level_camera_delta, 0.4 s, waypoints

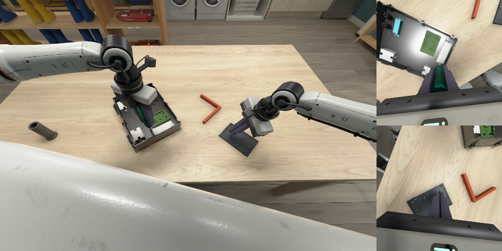R 188 517 302, -28 95 14, -21 -20 96, 2. L -154 438 306, 1 100 0, 90 -1 -44, 29. Base. Camera 570, 0 84 54, 100 0 0

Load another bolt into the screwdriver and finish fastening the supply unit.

R461489534507518529498 L499504500501500501471
